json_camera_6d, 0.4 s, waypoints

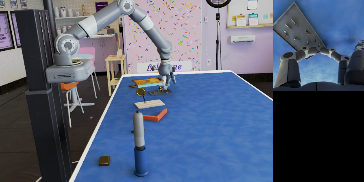R 204 -17 1733, 7 95 31, 39 -31 87, 7, tips 0 -16 158, 30 123 159, 0 14 160, -30 121 160. Base. Camera 504, -6 -96 -28
{"arm": {"position": [0.204, -0.017, 1.733], "rotation": [-0.918, -0.064, 0.392, 0.391, -0.312, 0.866], "gripper": 0.007, "thumb": [0.000, -0.016, 0.158], "index": [0.030, 0.123, 0.159], "middle": [0.000, 0.014, 0.160], "ring": [-0.030, 0.121, 0.160]}, "base": [0.000, 0.000, 0.000]}

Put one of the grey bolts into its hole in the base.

{"arm": {"position": [0.204, -0.007, 1.739], "rotation": [-0.961, -0.026, 0.275, 0.269, -0.316, 0.910], "gripper": 0.007, "thumb": [0.000, -0.017, 0.158], "index": [0.030, 0.125, 0.157], "middle": [0.000, 0.014, 0.160], "ring": [-0.030, 0.125, 0.156]}, "base": [0.000, 0.000, 0.000]}
